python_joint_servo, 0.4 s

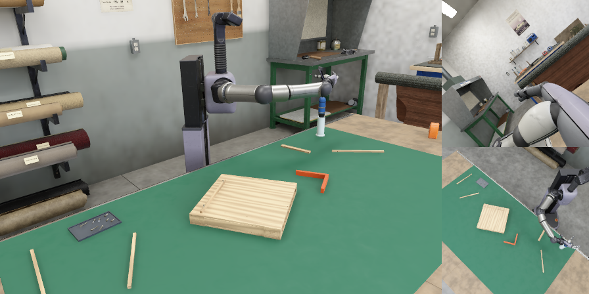R joints 98 45 81 71 13 -48 -4, 593 -44 325, -34 94 8, 94 34 3, 81, tips 12 -11 103, 20 88 105, 6 89 105, -8 34 55. Torso joints 658. Base. Camera 292 -1887 654, -13 92 -37, 99 12 -4
arm.servo_j([1.713, 0.790, 1.419, 1.238, 0.232, -0.841, -0.067])
arm.gripper.move(0.081)
arm.move_thumb(0.012, -0.011, 0.103)
arm.move_index(0.020, 0.088, 0.105)
arm.move_middle(0.006, 0.089, 0.105)
arm.move_ring(-0.008, 0.034, 0.055)
torso.move(0.658)
base.move(0.000, 0.000, 0.000)

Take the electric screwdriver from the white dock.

arm.servo_j([1.705, 0.752, 1.420, 1.194, 0.236, -0.856, -0.069])
arm.move_index(0.020, 0.090, 0.105)
arm.move_middle(0.006, 0.090, 0.105)
